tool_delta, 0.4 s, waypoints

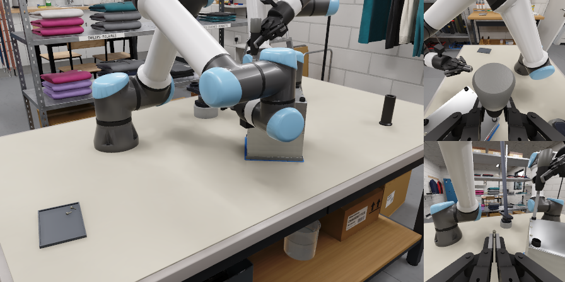R 55 304 1016, -37 6 93, 93 1 37, 3. L 140 180 1236, -66 56 -49, -59 0 81, 29. Camera 521, 0 39 92, 100 0 0

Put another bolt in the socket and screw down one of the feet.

R500500500500500500501 L500502503500499500490
